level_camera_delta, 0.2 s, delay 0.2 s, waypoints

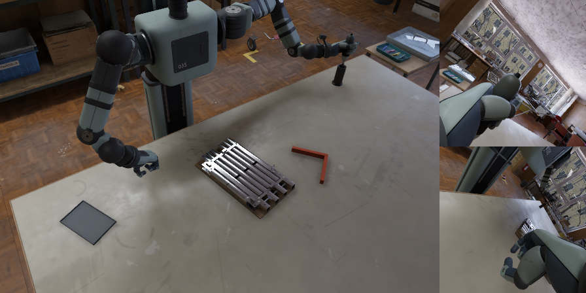R -221 851 720, 5 100 -4, 68 0 74, 5, tips 15 27 90, 15 52 92, 5 36 62, -8 34 55. L 592 745 1311, 74 -9 -67, -67 7 -74, 0, tips 31 -55 86, 17 -28 62, 5 -27 61, -7 -24 56. Base. Camera 939, 1 71 70, 100 -1 0

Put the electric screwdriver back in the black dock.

R499500499501500500499t500500500i500500500m500500500r500500500 L500525501500500500500t498495497i502492483m500491485r499488490 B500500500
